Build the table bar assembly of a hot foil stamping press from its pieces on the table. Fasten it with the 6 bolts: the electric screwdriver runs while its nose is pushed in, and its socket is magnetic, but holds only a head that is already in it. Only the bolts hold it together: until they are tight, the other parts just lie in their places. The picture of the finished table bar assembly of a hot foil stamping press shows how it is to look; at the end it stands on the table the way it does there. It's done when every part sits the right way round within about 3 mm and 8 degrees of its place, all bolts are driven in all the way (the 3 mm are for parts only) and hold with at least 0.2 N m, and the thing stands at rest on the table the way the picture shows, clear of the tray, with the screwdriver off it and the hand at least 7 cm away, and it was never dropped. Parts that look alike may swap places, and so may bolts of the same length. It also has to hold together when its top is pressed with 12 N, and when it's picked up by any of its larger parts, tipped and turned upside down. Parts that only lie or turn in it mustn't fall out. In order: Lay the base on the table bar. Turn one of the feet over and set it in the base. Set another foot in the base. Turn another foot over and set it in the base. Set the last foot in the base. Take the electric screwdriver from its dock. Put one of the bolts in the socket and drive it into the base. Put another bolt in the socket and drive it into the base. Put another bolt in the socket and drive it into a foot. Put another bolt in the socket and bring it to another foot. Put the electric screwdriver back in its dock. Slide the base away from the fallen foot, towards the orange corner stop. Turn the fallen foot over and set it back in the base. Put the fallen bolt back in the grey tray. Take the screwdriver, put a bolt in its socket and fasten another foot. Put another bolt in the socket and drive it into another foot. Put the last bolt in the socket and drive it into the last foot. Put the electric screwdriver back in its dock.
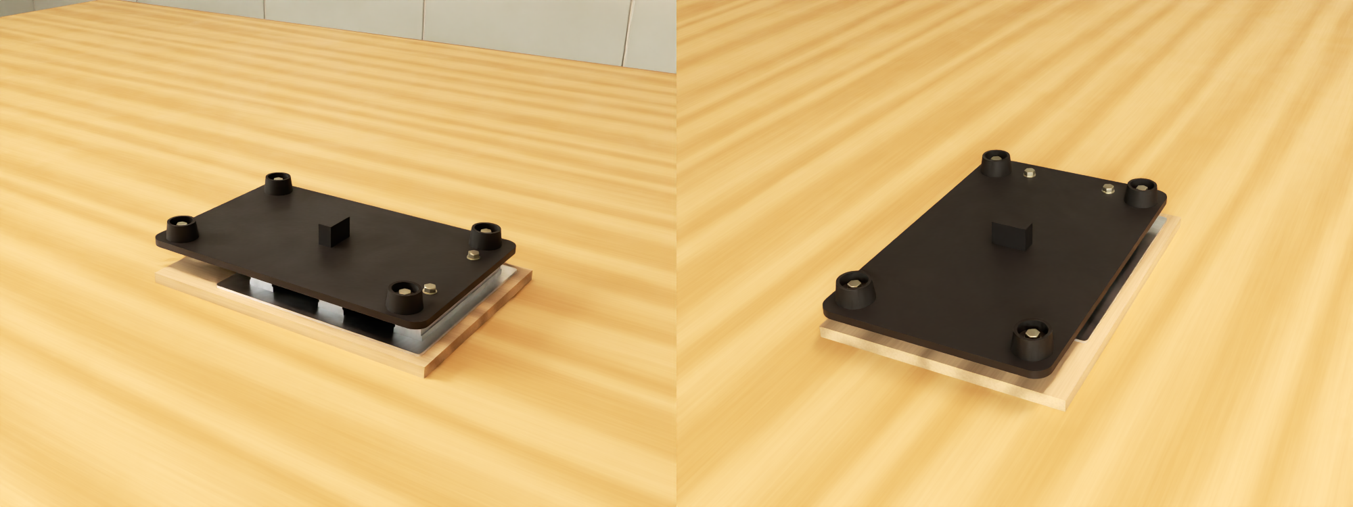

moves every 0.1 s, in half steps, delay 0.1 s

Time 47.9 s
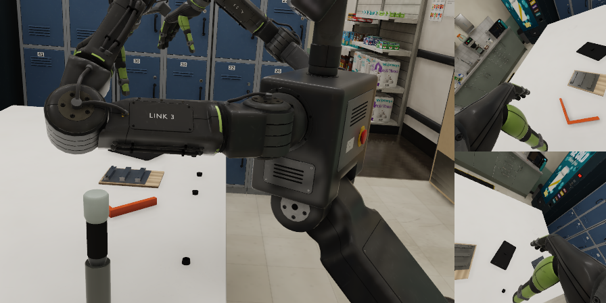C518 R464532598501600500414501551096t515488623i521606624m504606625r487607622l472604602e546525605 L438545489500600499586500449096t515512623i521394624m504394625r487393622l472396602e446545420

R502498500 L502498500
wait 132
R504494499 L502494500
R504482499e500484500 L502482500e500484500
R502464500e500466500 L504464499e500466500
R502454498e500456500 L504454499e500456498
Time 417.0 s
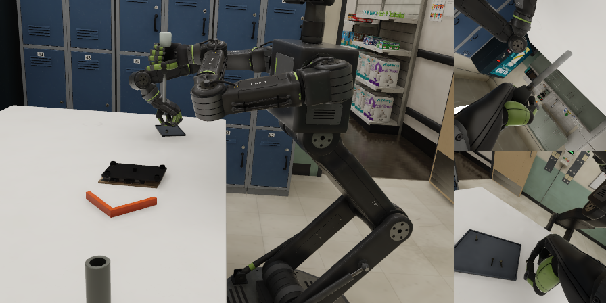C518 R454615665503599517600496509000t518541606i519554607m507545565r490543558l479541553e487551689 L441545598418505443556485419000t535435602i520462568m505463568r491468565l479470563e495558534

hold
hold
hold
hold
Lr499490485
hold
Li501492488
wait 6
Lm501494488
Lt499496498
Lr499490484
hold
Rt501503498
Lm500494489
hold
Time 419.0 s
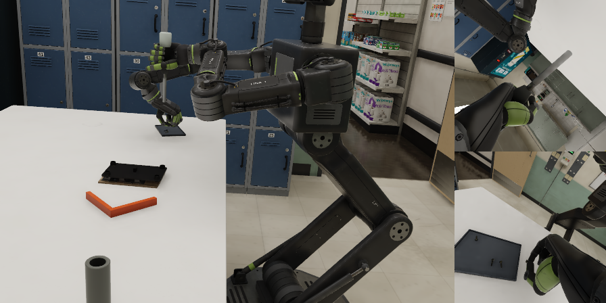C518 R454615665503599517600496509000t518541606i519554607m507545565r490543558l479541553e487551690 L441545598418505443556485419000t535435602i520462568m506464568r491468565l479470563e495558534

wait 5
Lr500490484
hold
hold
hold
Lr499490484
hold
hold
hold
hold
Ll499488486
Lm500493489
hold
hold
Rt500504498
hold
hold
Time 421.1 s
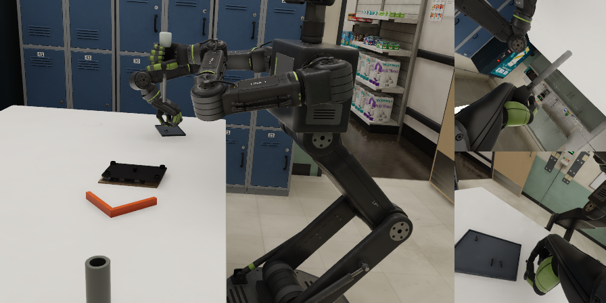C518 R454615665503599517600496509000t518541606i519554607m507545565r490543558l479541553e487551690 L441545598418505443556485419000t535435602i520462568m505464568r491468565l479470563e495558534

Lr499490483
hold
hold
Lt499496497
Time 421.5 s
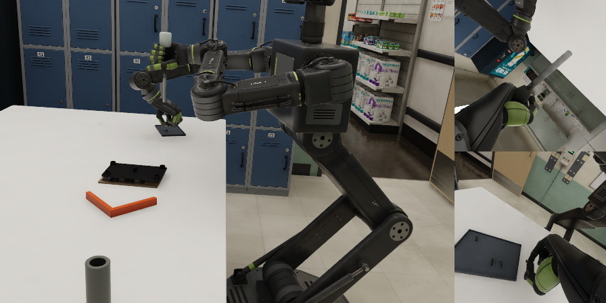C518 R454615665503599517600496509000t518541606i519554608m507545565r490543558l479541553e487551690 L441545598418505443556485419000t535435602i520462568m505463568r491469564l479470563e495558534

hold
Lr499489485
R501496496500504500500
R501492492500510500500e495492495
R500490488500518500500
R500488486500524502500e493484495
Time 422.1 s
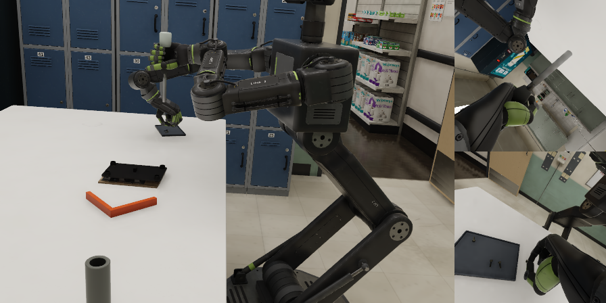C518 R454614664504598517600495503000t518541606i519554608m507545565r490543558l479541553e487551689 L441545598418505443556485419000t535434602i520462568m505463568r491469564l479470563e495558534

R500488484500528500500e493480495 Lr499489486
R497486482500532500500
R497486482500536500500
R499484482500536502500
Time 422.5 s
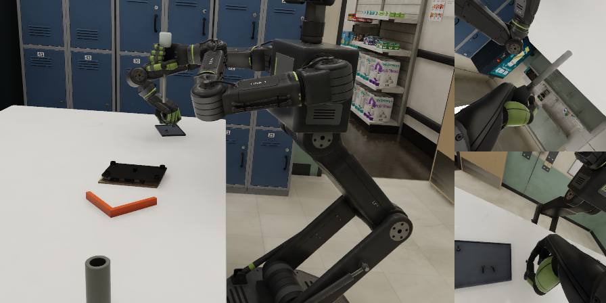C518 R453612660508598516597496477000t518541606i519554608m507545565r490543558l479541553e486548688 L441545597418505443556485419000t535434602i520462568m505463568r491469564l479470563e495558534

R502484484500534502500e503492506 Ll498489486
R499484482500534500500
R499482482500536500500
R501484482500536500500 Lr499489487
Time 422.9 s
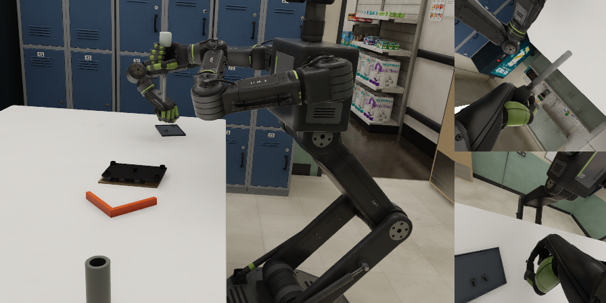C518 R452609657511598514589496455000t518541606i519554608m507545565r490543558l479541553e486546689 L441545598418505443556485419000t535434602i520462568m505463568r491469564l478470563e495557534

R501484482500536502500 Lt499497498
R501486480500534502500 Ll499489486
R501486482500534500500
R502486484503534495500
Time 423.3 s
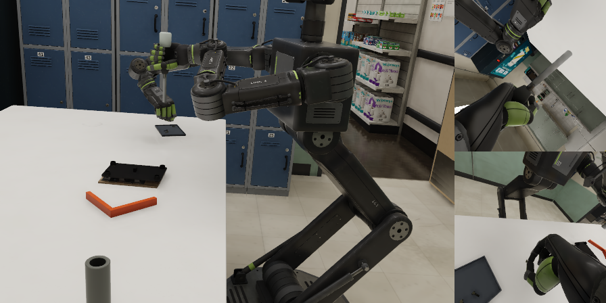C518 R452606653514598511574497433000t518541606i519554608m507545565r490543558l479541553e489546692 L441545598418505443556485419000t535435602i520462568m505463568r491468565l478470563e495557534

R502486484507532493500
R501488482508530489500
R502488484510530486500e493494493
R500490484510530486500
